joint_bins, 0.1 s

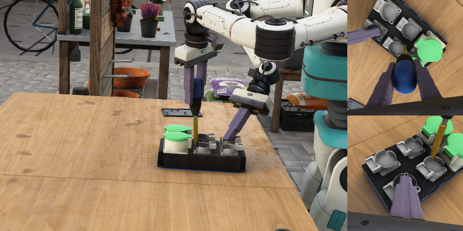R joints 82 6 -128 116 8 -54 -81, 349 118 827, 42 57 -70, 80 -60 0, 0. L joints 77 49 -76 104 91 -86 17, 456 174 959, 0 -23 -97, 59 78 -19, 36. Torso joints 399. Base. Camera 337 1789 1363, 10 -96 -27, -99 -12 6

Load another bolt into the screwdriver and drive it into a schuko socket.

128 128 128 128 128 128 128 0 128 127 128 124 130 127 125 52 128 128 128 128
